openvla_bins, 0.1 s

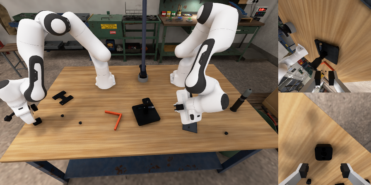R -713 162 838, -2 72 69, -66 -53 53, 65. L 232 94 782, -51 20 83, 13 98 -15, 15. Camera 770, 1 -72 -69

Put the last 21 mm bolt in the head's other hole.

128 128 128 128 128 128 206 134 132 131 107 142 150 48
